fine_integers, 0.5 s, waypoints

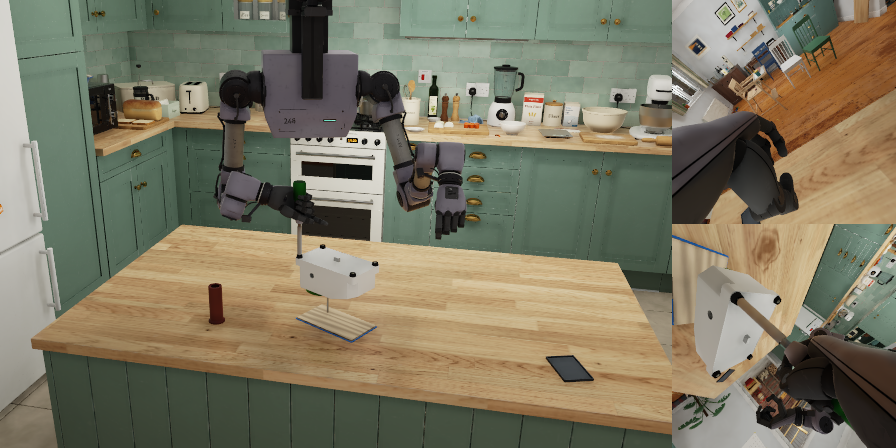R 367 -22 333, 70 70 -16, -70 63 -33, 0, tips 33 78 94, 26 110 121, 5 38 66, -11 32 64, -25 28 65. L 501 300 314, 0 0 -100, -96 26 0, 11, tips 16 -28 108, 23 -65 110, 5 -43 74, -11 -40 66, -27 -38 59. Base. Camera 2016 -204 901, -93 14 -33, 14 99 1
36668,-2214,33265,-9280,14694,3232,0,3253,7818,9445,2645,11006,12138,500,3764,6627,-1064,3217,6352,-2482,2753,6528,50109,29981,31356,-19047,24974,-78,1133,1589,-2787,10801,2252,-6510,11010,500,-4330,7376,-1131,-4008,6595,-2705,-3759,5915,0,0,0

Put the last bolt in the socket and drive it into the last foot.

36664,-2211,32889,-9249,14629,3222,0,3256,7801,9371,2653,10966,12161,700,4469,5836,-1064,4216,5352,-2581,3852,4528,50085,29982,31371,-19047,24974,-76,1162,1584,-2794,10800,2247,-6452,11009,500,-4360,7379,-1132,-4001,6594,-2722,-3763,5860,-1,-1,0
